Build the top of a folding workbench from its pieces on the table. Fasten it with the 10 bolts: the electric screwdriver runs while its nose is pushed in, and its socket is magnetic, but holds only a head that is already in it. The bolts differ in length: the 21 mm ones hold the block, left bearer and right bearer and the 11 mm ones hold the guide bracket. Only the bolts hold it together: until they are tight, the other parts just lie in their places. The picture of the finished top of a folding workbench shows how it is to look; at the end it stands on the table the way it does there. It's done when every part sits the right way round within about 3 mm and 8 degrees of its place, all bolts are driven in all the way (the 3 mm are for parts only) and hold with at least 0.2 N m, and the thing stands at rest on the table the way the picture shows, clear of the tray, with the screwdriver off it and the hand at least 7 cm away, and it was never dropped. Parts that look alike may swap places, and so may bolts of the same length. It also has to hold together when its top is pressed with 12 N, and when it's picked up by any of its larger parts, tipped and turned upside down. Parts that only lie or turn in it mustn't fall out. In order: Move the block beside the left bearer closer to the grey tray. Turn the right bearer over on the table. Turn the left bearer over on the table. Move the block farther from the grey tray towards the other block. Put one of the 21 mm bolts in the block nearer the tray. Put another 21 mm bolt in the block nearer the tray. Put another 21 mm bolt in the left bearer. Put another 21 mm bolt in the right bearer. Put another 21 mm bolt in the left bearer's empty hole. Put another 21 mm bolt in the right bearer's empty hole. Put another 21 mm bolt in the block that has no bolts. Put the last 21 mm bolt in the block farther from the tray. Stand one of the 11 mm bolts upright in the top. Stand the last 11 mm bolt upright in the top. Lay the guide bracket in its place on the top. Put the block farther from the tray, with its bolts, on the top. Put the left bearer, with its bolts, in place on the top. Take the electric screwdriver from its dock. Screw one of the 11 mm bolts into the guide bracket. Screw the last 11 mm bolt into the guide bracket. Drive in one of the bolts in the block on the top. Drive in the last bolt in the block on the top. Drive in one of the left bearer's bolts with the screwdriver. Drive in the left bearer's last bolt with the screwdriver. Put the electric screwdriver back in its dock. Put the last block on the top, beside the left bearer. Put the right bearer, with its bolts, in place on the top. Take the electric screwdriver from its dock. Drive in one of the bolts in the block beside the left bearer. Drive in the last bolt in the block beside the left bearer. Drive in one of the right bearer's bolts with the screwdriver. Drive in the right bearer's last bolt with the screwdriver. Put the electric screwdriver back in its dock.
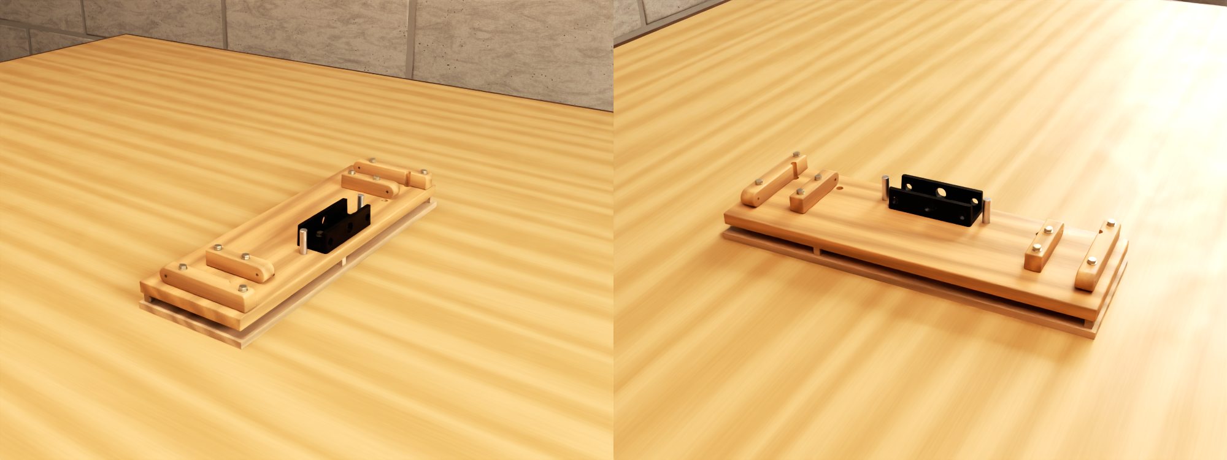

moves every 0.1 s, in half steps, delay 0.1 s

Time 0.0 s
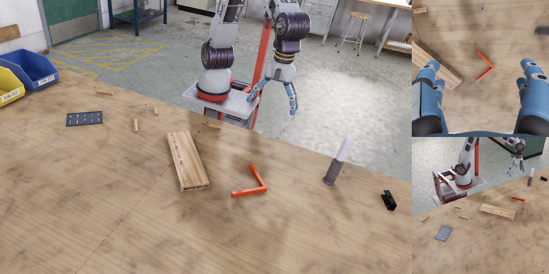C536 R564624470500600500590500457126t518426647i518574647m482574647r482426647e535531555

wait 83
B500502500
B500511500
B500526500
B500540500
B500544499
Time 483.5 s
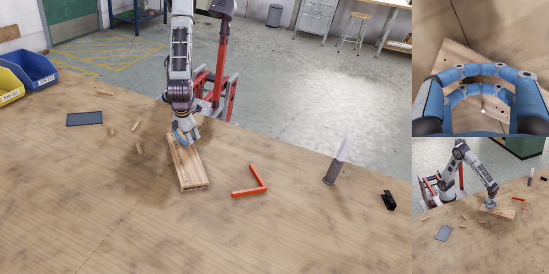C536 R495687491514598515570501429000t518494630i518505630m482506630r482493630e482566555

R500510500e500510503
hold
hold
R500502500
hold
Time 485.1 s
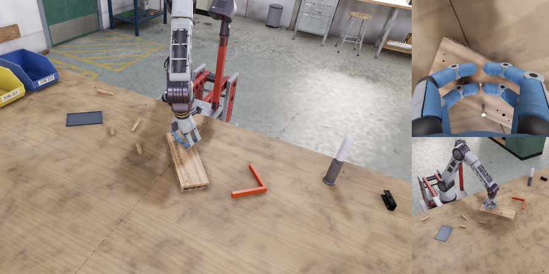C536 R495688491514598515570501429010t518487631i518513631m482513630r482488630e482567555

hold
Rm500502502
hold
Rr500499502
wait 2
R500500500
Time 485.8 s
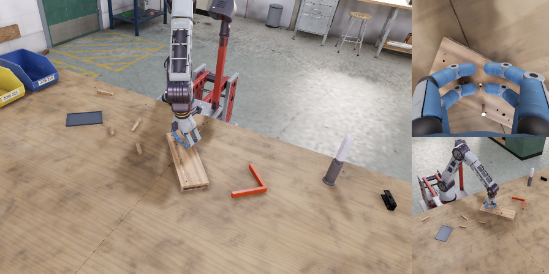C536 R495688491514598515570501429011t518487631i518513631m482514630r482485631e482567556

R500494500499498498500r500500501
R500490503500490497500r500500501
R498486504503480498500m500499500r500501500
R497484502506468495500m500498499r500501499
R494486502509456495500r500501499
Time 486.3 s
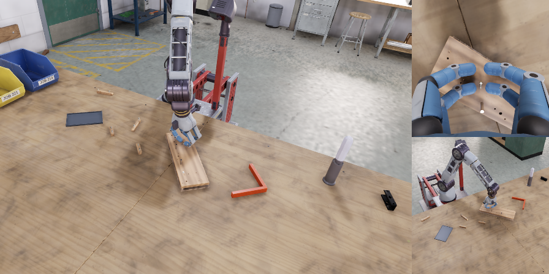C536 R495686492514597518577500436011t518487631i518513631m482515632r482485632e482567556

R492490503511446494500
R492494503513440494500
R492494503513438497500
R494494502513438497500
R494492499514440499500
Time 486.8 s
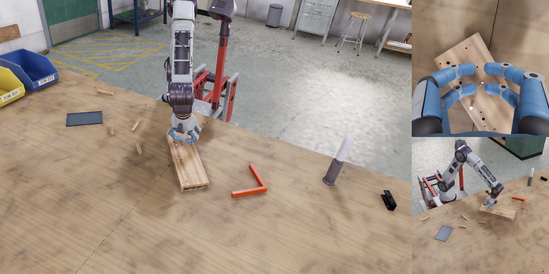C536 R493683493505594533598500483011t518487631i518513631m482514631r482486631e483570551

R494496499514440502500
R494496499512440503500
R494494499514440504500
R496496498514438504500
R496496495512438506500
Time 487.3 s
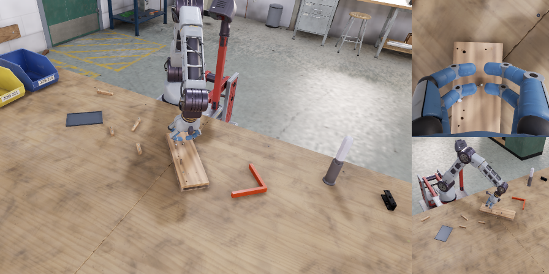C536 R490681493483589542593500537011t518487631i518513631m482514631r482486631e488574546

R496496495512440508500
R498496494510440510500
R499496496509438511500
R499496496507438512500
R501498494507438512500
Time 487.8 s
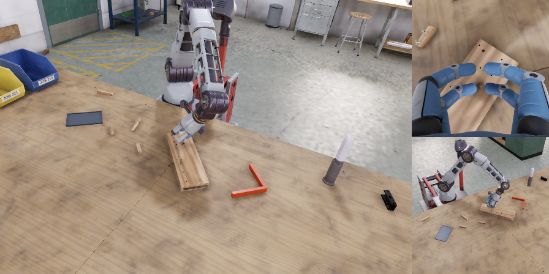C536 R489680492455583533558500581011t518487631i518513631m482514631r482486631e495575546

R501498494506440513500
R502498496503440513500
R503498498503438513500
R503498498501438514500
R504496499498440514500
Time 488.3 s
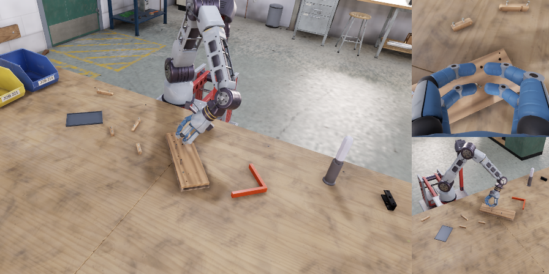C536 R488680490434575504506500600011t518487631i518513631m482514631r482486631e501572552

R504496499497440512500
R506496498497438512500
R507496499494440512500
R508498501493442511500
R506500501493448511500
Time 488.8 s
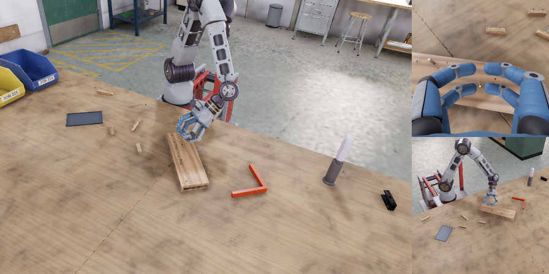C536 R490678488435566461448500586011t518487631i518513631m482514631r482486631e501565566

R504504499493458508500
R503506500495472504500
R501504502498484501500
R501504502
hold
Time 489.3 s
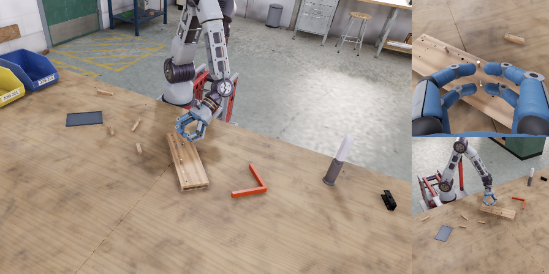C536 R491679487444562445430500571011t518487631i518513631m482514631r482486631e499563570

hold
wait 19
R498502497
R493504495500502500500
R492510493500504500500
R491516492500506500500
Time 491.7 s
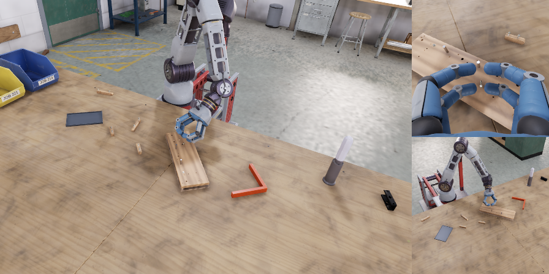C536 R491680487444562445430500572011t518487631i518513631m482514631r482486631e500563569

R491518492
R496512495500502500500
R500506500
hold
R500500500
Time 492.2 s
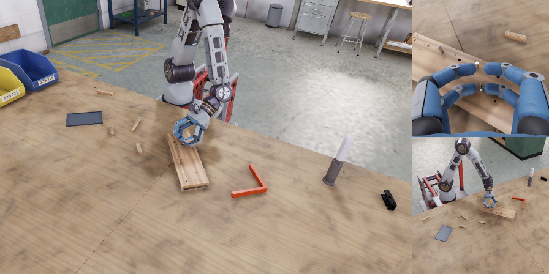C536 R489683486442562447433500574011t518487631i518513631m482514631r482486631e501565565

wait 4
R500504500
R500510500e500510500
R500512500
hold
hold
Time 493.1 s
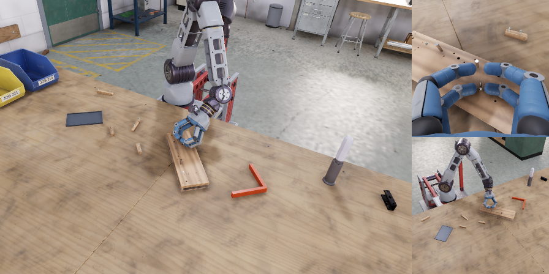C536 R489684486442562447432500574011t518487631i518513631m482514630r482486630e501567565

hold
hold
hold
hold
Ri500499500m500499500r500501500
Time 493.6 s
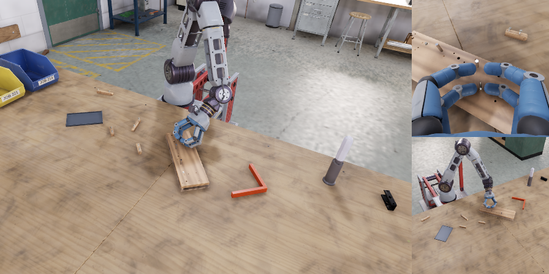C536 R489684486442562447432500574011t518487631i518513631m482514630r482486630e501567565

Rt500504500i500496500m500496500r500504500
Rt500505500i500495500m500495500r500505500
Ri500495500m500495500r500505500
Rt500504500i500495500m500495500r500505500
Rt500504500i500495500m500495500r500505500
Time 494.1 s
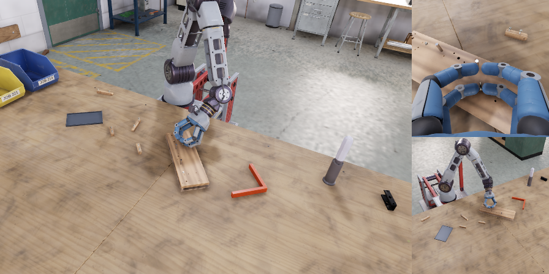C536 R489684486442562447432500574001t518491631i518508631m482509630r482491630e501567565

Rt500504500m500501500r500499500
Rt500500499i500498498m500498499r500502499
R499502498t500501498i500495496m500495497r500505497
Rt500501497
hold
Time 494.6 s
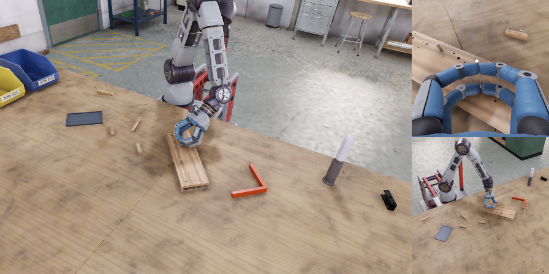C536 R489684486442562447432500574000t518493630i518506630m482508630r482492630e501567565

hold
Rt500502499
Rm500496498
hold
R500498500502502499500
R500492500502504499500
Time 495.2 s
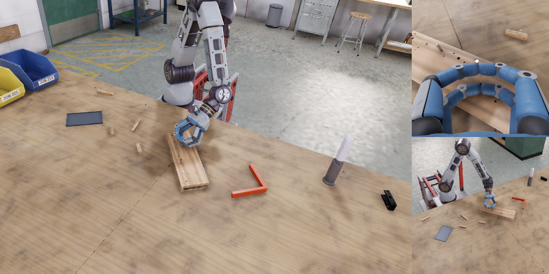C536 R489685486442562447432500574000t518493630i518505630m482507630r482493630e501567565

R498488501503510495500
R496484501507516492500
R491488505512526486500
R489492506514534482500
R488494507513540477500
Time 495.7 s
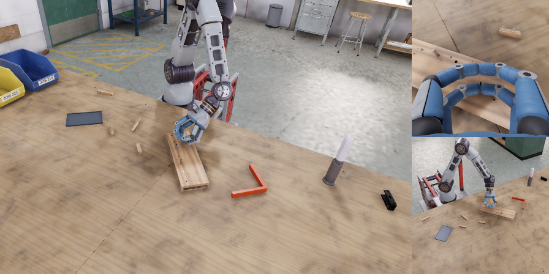C536 R488682487440568458442500581000t518493630i518505630m482507630r482493630e499566566

R486496508513542474500
R486496511512542473500
R486496511510542474500
R486496511507542474500
R484498512505542473500
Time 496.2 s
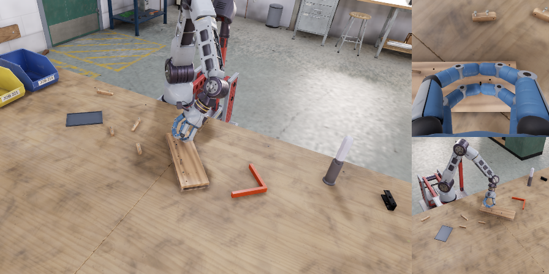C536 R484681490449585489480500598000t518493630i518505630m482507630r482493630e493565564

R484498515503542472500
R484498515500542472500
R484500515498542471500
R484502515496542472500
R487502516495542474500
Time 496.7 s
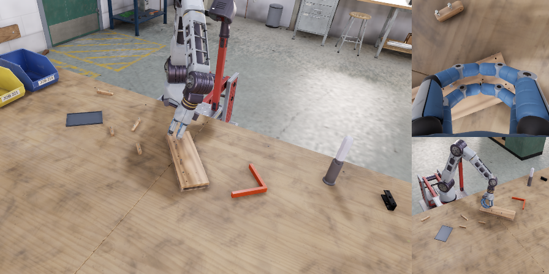C536 R481681494469595504514500599000t518493630i518505630m482507630r482493630e487564566

R488502517492542473500
R488504517489542473500
R488504517487542474500
R489504519486540476500
R491506520484540477500
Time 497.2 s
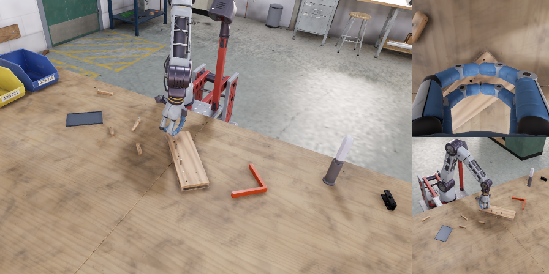C536 R479682499497600501554501584000t518493630i518505630m482507630r482493630e479561574

R491506520483542478500
R493506521481542479500
R495504519481542482500
R495504519479540483500
R495506517482534486500
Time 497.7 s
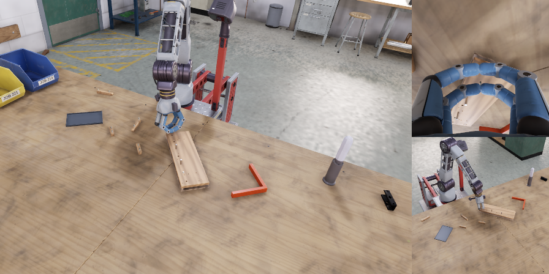C536 R478684504512598484579500561000t518493630i518505630m482507630r482493630e477559583

R497508512484528490500
R499508508489518493500
R499506506493510498500
hold
R500502500
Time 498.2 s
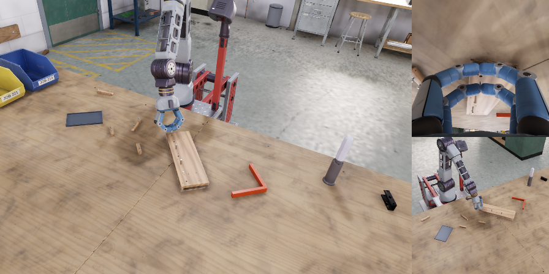C536 R477685506514594469591500542000t518493630i518505630m482507630r482493630e477558590

hold
hold
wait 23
R500502500
R502506499
R502510499
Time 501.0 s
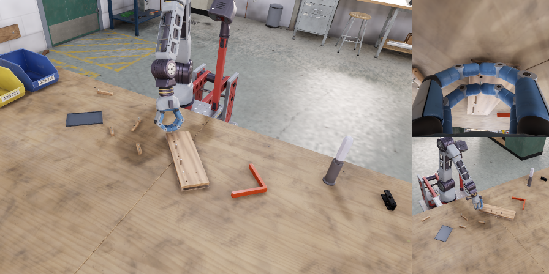C536 R477686506514594469591500542000t518493630i518505630m482507630r482493630e477558589

R502512499
R502510499
hold
hold
hold
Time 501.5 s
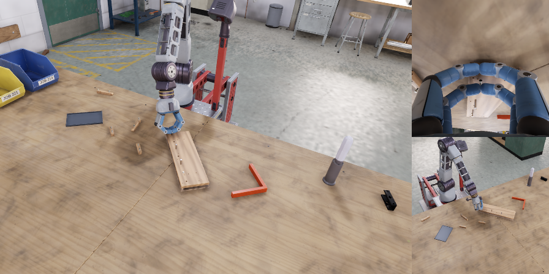C536 R478688506514594469591500542000t518493630i518505630m482507630r482493630e477558587

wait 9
R500502500e501506504
R500508500
R500508500e500510503
hold
hold
hold
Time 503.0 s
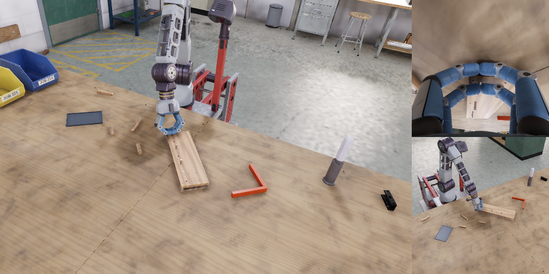C536 R478689506514594469591500542000t518493630i518505630m482507630r482493630e477560588

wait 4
R500502500
R498504501
R498504501
R499504498
hold
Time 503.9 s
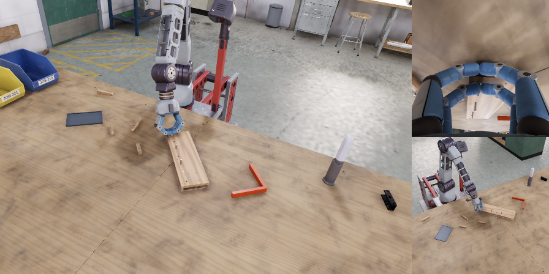C536 R477690506514594469591500542000t518493630i518505630m482507630r482493630e477560587

hold
hold
hold
hold
hold
Rt500501499i500497498m500497498r500503498
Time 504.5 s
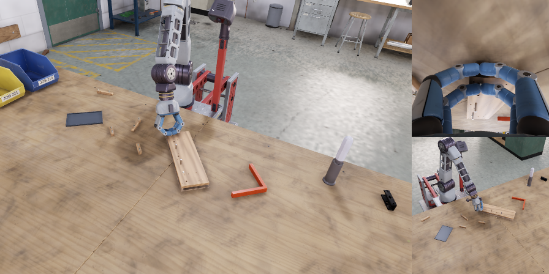C536 R477690506514594469591500542000t518493630i518505630m482507630r482493630e477560587

Rt500498500i500501499m500501499r500499499
Rt500495500i500507500m500505500r500495500
Rt500494501i500509501m500507501r500493501
hold
Ri500504501
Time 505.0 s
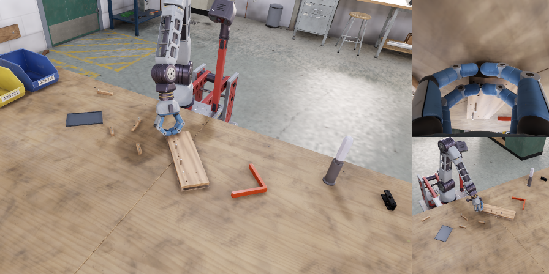C536 R477690506514594469591500542006t518488630i518510630m482510630r482489630e477560587

hold
hold
hold
hold
hold
hold
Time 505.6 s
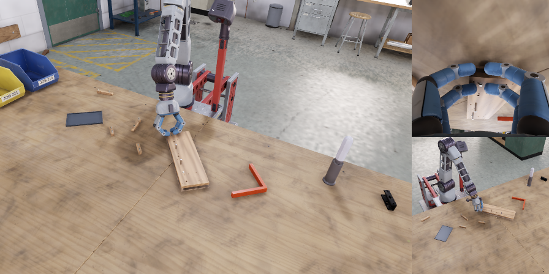C536 R477690506514594469591500542012t518486631i518514631m482514630r482486631e477560587

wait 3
R500498503
R500492503
R498480501
R499468498
R499466498
R500472500
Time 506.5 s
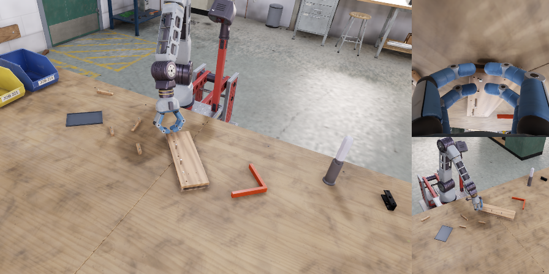C536 R477686506514594469591500542012t518486631i518514631m482514630r482486631e477559590

R500484500
hold
hold
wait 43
Rt500497503i500503503m500503503r500497503
Rt500486511i500517513m500517513r500483513
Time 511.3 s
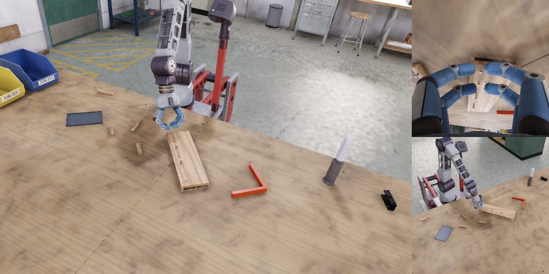C536 R477682506514594469591500542012t518486631i518514631m482514631r482486631e478559594

Rt500462518i500539518m500539518r500461518
Rt500452514i500552513m500552513r500448513
Rt500457504i500540504r500460504
Rt500474498i500526498m500526498r500474498
hold
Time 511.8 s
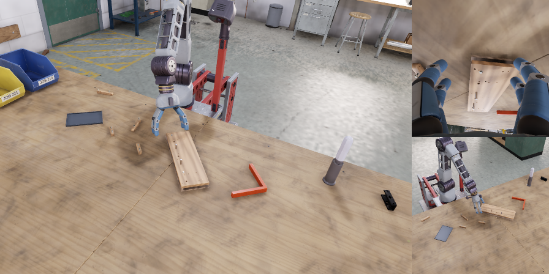C536 R477682506514594469591500542123t518430648i518569648m482569648r482431648e478559594

hold
Rm500502499
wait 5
R500498500
R500490500
R502480499
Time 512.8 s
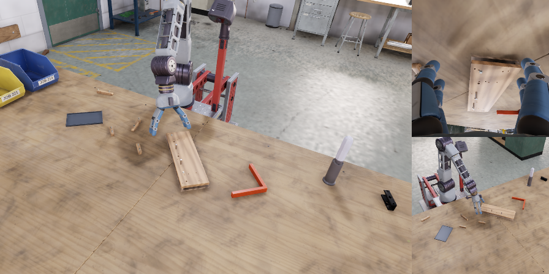C536 R477682506514594469591500542126t518426647i518574647m482574647r482426647e478559594

R502470499
R500466500
R500474500
R500484500
R500492500
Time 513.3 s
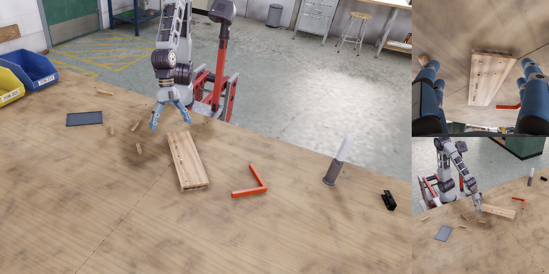C536 R477675506514594469591500542126t518426647i518574647m482574647r482426647e479558599

hold
R500500500
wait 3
B500503500
B500511500
B500522500
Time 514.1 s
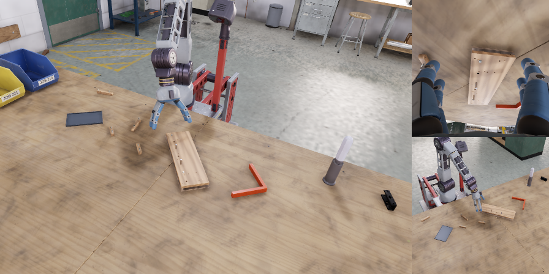C536 R478674505514594469591500542126t518426647i518574647m482574647r482426647e479558600

B500533500
B500542500
B500550501
B500556501
B500562501
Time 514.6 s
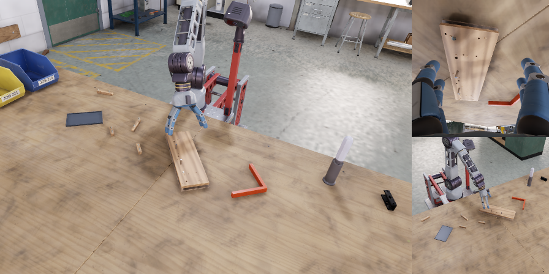C536 R497674497514594469591500542126t518426647i518574647m482574647r482426647e495558592

B500566500
B500569500
B500570500
B500570501
B500567501
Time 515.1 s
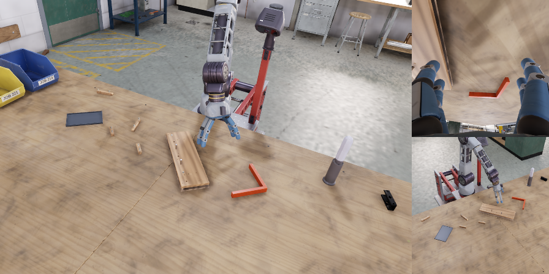C536 R529674481514594469591500542126t518426647i518574647m482574647r482426647e527558577

B500563500
B501558500
B501551500
B500543501
B500534500
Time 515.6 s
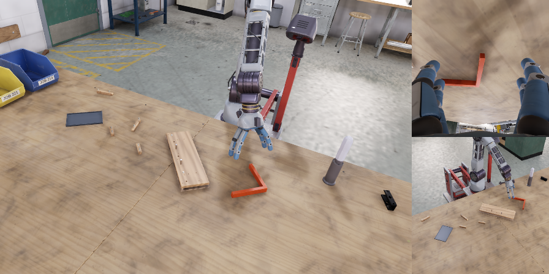C536 R557674468514594469591500542126t518426647i518574647m482574647r482426647e556558563

B500525500
B500514500
hold
hold
hold
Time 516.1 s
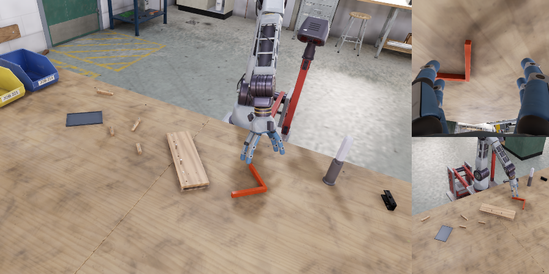C536 R565674464514594469591500542126t518426647i518574647m482574647r482426647e567558558

hold
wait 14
R505500496t500503500i500496500m500497500r500504500
R514500492500498500500t500507500i500493500m500493500r500507500
R531498481501494502500t500509500i500490500m500490500r500510500
R546494468504488502500t500510500i500490499m500490500r500510499
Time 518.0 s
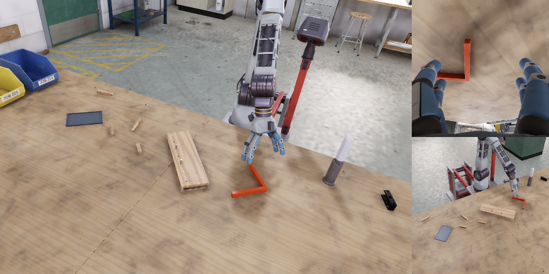C536 R567674463514594469590500543125t518429647i518570647m482571647r482430647e566558557

R564492455504486502500t500509499i500490499m500490499r500510499
R576492445506484501500t500507499i500490499m500490499r500510499
R585492440507482502500t500505500i500490500m500490500r500510500
R589494435505480503500t500506500i500495500m500495500r500505500
R590494434504482502500t500507500i500496500m500496500r500504500
